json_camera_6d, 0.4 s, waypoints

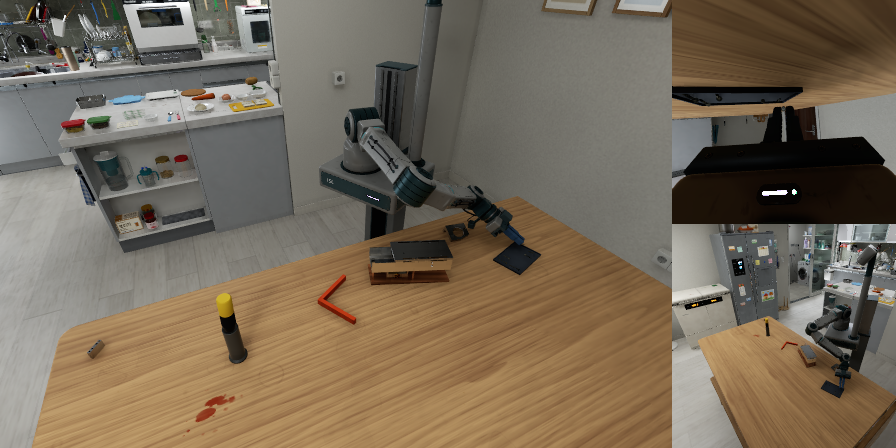R 645 56 1222, 74 67 -7, 53 -50 68, 6. Base. Camera 811, -2 -81 -59
{"arm": {"position": [0.645, 0.056, 1.222], "rotation": [-0.421, 0.542, 0.727, 0.529, -0.505, 0.683], "gripper": 0.006}, "base": [0.000, 0.000, 0.000]}

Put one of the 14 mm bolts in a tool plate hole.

{"arm": {"position": [0.610, -0.010, 1.150], "rotation": [-0.631, 0.548, 0.549, 0.248, -0.528, 0.812], "gripper": 0.000}, "base": [0.000, 0.000, 0.000]}
